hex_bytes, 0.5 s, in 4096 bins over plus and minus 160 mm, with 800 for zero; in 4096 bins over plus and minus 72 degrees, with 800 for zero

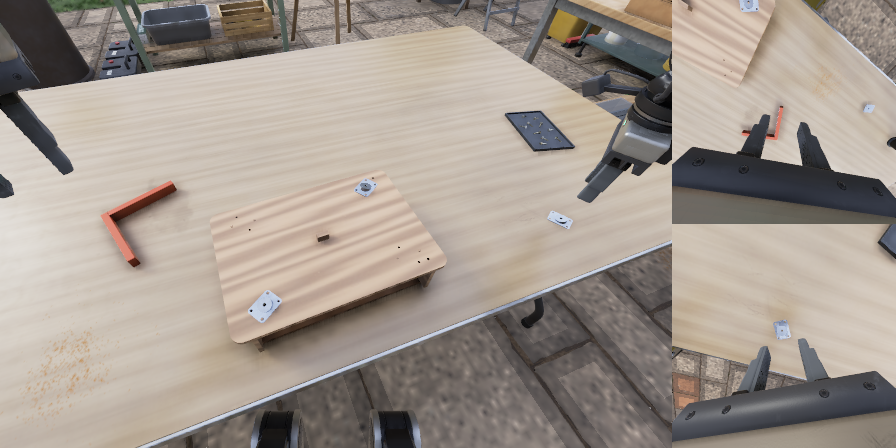R 419 349 353, 0 100 0, 64 0 77, 40. L -290 193 215, 0 100 0, -76 0 -64, 39. Base. Head 0 52. Camera 437, 0 79 62, 100 0 0

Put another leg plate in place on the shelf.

7F87DBA09800800800CB0800800800800800800A4A800800800800800
